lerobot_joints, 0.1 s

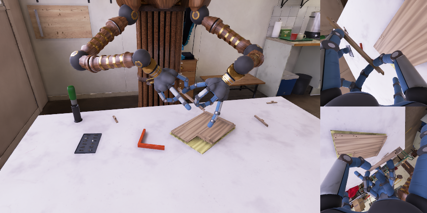R joints 53 61 -87 112 90 -66 -38, 616 -20 207, -1 71 -71, 0 71 71, 26, tips 0 -23 163, 146 0 157, 0 22 162, -146 0 157. L joints 43 64 -83 92 98 -78 -23, 674 48 169, -17 -61 -78, -44 75 -49, 3, tips 0 11 162, 115 0 177, 0 -12 162, -116 0 177. Torso joints 337. Base. Camera 1467 -303 629, -86 17 -48, 19 98 1
{"right_j1.pos": 53.3, "right_j2.pos": 60.9, "right_j3.pos": -87.4, "right_j4.pos": 111.8, "right_j5.pos": 90.0, "right_j6.pos": -65.8, "right_j7.pos": -38.0, "right_grip.pos": 13, "right_thumb_x.pos": 0.0, "right_thumb_y.pos": -23.2, "right_thumb_z.pos": 163.0, "right_index_x.pos": 145.6, "right_index_y.pos": -0.1, "right_index_z.pos": 157.4, "right_middle_x.pos": 0.0, "right_middle_y.pos": 22.3, "right_middle_z.pos": 162.4, "right_ring_x.pos": -146.0, "right_ring_y.pos": -0.1, "right_ring_z.pos": 157.5, "left_j1.pos": 43.3, "left_j2.pos": 63.5, "left_j3.pos": -83.0, "left_j4.pos": 92.0, "left_j5.pos": 97.7, "left_j6.pos": -77.6, "left_j7.pos": -23.4, "left_grip.pos": 2, "left_thumb_x.pos": 0.0, "left_thumb_y.pos": 11.1, "left_thumb_z.pos": 161.8, "left_index_x.pos": 115.5, "left_index_y.pos": 0.5, "left_index_z.pos": 176.9, "left_middle_x.pos": -0.1, "left_middle_y.pos": -11.8, "left_middle_z.pos": 162.0, "left_ring_x.pos": -115.7, "left_ring_y.pos": 0.1, "left_ring_z.pos": 176.9, "t1.pos": 336.7, "forward.pos": 0.0, "left.pos": 0.0, "turn_left.pos": 0.0}

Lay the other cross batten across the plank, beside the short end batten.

{"right_j1.pos": 53.3, "right_j2.pos": 60.9, "right_j3.pos": -87.4, "right_j4.pos": 111.7, "right_j5.pos": 90.0, "right_j6.pos": -65.8, "right_j7.pos": -38.1, "right_grip.pos": 13, "right_thumb_x.pos": 0.0, "right_thumb_y.pos": -23.0, "right_thumb_z.pos": 163.0, "right_index_x.pos": 144.9, "right_index_y.pos": -0.1, "right_index_z.pos": 158.2, "right_middle_x.pos": 0.0, "right_middle_y.pos": 22.4, "right_middle_z.pos": 163.4, "right_ring_x.pos": -146.2, "right_ring_y.pos": -0.1, "right_ring_z.pos": 157.2, "left_j1.pos": 40.4, "left_j2.pos": 61.2, "left_j3.pos": -80.2, "left_j4.pos": 89.6, "left_j5.pos": 99.2, "left_j6.pos": -77.6, "left_j7.pos": -39.6, "left_grip.pos": 0, "left_thumb_x.pos": 0.0, "left_thumb_y.pos": 2.8, "left_thumb_z.pos": 155.0, "left_index_x.pos": 115.9, "left_index_y.pos": 0.5, "left_index_z.pos": 176.9, "left_middle_x.pos": 0.0, "left_middle_y.pos": 2.2, "left_middle_z.pos": 151.0, "left_ring_x.pos": -116.4, "left_ring_y.pos": 0.1, "left_ring_z.pos": 176.9, "t1.pos": 336.7, "forward.pos": 0.1, "left.pos": 0.0, "turn_left.pos": 0.0}
